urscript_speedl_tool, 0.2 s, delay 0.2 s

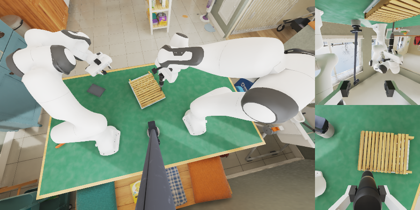R 30 626 461, -33 92 -22, -53 1 85, 36. L -398 656 544, 78 7 -62, 62 0 78, 60. Camera 887, 0 93 36, 100 0 0

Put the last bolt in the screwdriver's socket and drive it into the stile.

speedl(in_tool([-0.002, 0.000, 0.002, 0.00, 0.00, 0.00]), a=5) # right
rq_move(255) # right
speedl(in_tool([0.000, 0.000, 0.000, 0.00, 0.00, 0.00]), a=5) # left
rq_move(63) # left
